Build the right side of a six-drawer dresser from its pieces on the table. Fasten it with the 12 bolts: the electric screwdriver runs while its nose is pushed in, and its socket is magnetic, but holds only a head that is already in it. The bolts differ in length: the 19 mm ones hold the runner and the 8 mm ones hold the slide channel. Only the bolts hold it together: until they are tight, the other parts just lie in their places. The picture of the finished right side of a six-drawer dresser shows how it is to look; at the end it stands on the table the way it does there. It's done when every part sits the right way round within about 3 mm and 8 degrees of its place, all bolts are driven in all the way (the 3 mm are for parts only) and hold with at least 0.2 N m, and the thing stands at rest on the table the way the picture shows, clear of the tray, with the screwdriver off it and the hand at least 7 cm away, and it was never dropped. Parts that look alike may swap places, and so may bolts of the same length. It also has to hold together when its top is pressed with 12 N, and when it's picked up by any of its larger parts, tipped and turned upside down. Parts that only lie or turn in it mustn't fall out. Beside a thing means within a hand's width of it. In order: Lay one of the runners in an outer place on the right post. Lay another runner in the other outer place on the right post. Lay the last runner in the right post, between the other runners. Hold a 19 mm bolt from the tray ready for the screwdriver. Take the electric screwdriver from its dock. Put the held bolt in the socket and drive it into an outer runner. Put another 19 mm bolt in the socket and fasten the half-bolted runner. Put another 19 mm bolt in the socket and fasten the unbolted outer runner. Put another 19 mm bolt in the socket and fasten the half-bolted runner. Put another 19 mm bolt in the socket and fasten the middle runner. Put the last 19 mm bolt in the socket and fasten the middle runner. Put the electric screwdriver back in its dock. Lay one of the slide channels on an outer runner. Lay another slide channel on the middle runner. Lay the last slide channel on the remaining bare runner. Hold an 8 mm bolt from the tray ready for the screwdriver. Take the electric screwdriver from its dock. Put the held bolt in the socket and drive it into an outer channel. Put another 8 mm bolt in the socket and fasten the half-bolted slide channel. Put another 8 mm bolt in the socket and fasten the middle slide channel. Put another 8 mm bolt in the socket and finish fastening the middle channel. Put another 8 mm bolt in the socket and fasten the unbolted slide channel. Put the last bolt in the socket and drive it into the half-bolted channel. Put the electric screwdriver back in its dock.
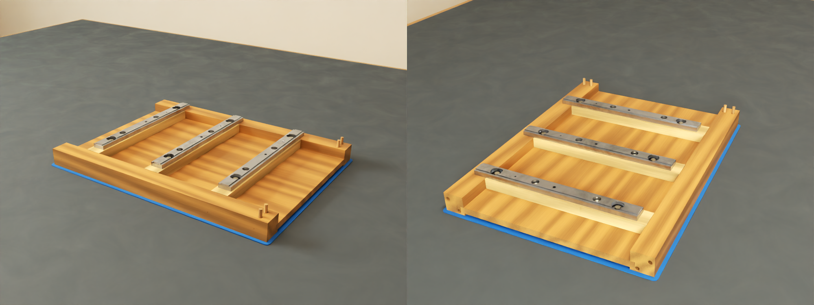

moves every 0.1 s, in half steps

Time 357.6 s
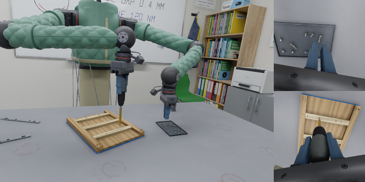C513 R490543419500600501457500410031e365491438 L547580450503600501483499599008e604488556

hold
hold
hold
hold
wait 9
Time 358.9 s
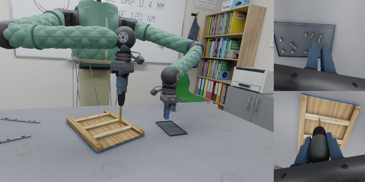C513 R490543419500600501457500410031e365491438 L547581450503600501483499599008e604488556

hold
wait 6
R500496500
R502498499
R500500500
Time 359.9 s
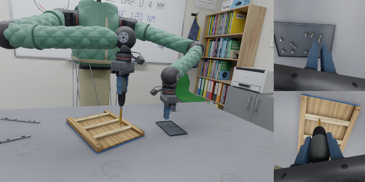C513 R491543418500600501457500410031e365491438 L547580450503600501483499599008e604488556

R498502501
R496502502
R496502502
R499502503
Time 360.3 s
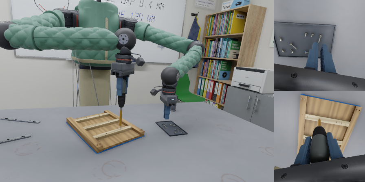C513 R491545418500600501457500410031e365492438 L547581450503600501483499599008e604488556

R499502503
R498502501
R496502502
R496502502
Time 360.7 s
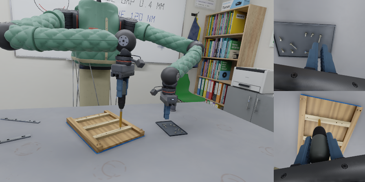C513 R491546418500600501457500410031e365492438 L547581450503600501483499599008e604488556

R498502501
R498502501
R498502501
R499500503
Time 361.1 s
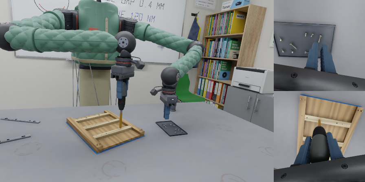C513 R491548418500600500457500410031e365493438 L547580450503600501483499599008e604488556

hold
R496500502
hold
R496498500
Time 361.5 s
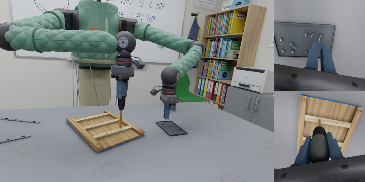C513 R491548418500600501457500410031e365493438 L547581450503600501483499599008e604488556

R498498501
hold
R497498504
hold
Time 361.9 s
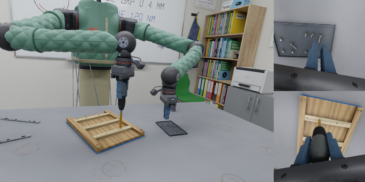C513 R491548418500600501457500410031e366493438 L547581450503600501483499599008e604488556

hold
hold
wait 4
R498496501
hold
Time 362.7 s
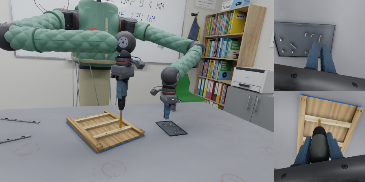C513 R491548418500600501457500410031e365493438 L547581450503600501483499599008e604488556

hold
R496498502
hold
hold
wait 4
